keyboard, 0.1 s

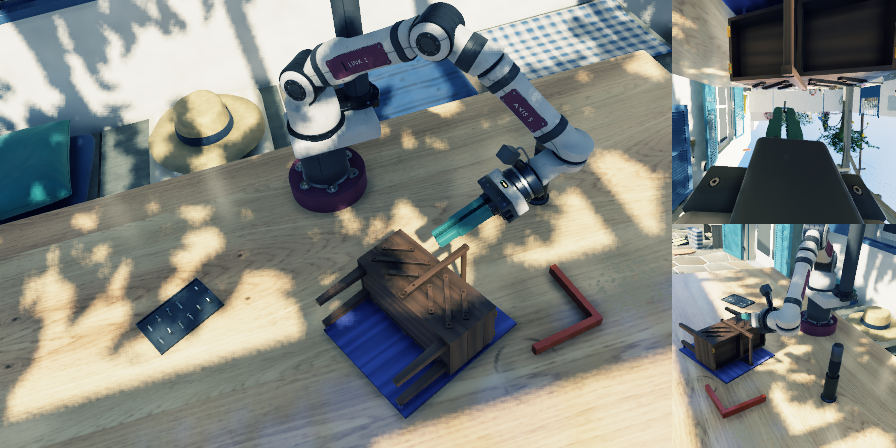R 65 775 643, -87 36 -33, 32 -9 -94, 6. Camera 947, -11 74 66, 99 14 0

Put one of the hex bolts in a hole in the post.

> d12 f4 w4 i1 q2 j3 x6
